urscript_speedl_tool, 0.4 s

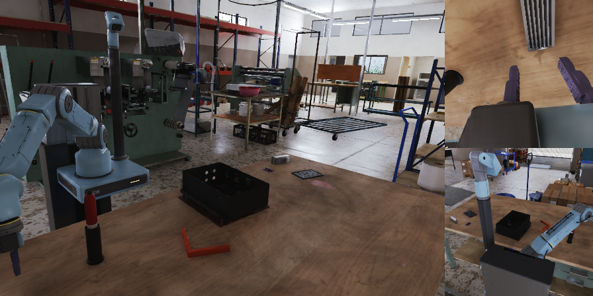R -463 478 556, 17 97 -18, -72 0 -70, 54. Base. Camera 559, 1 28 96, 100 -4 0

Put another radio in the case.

speedl(in_tool([0.022, 0.019, 0.027, 0.02, 0.01, 0.00]), a=5)
rq_move(63)
set_base([0.000, 0.000, 0.000])
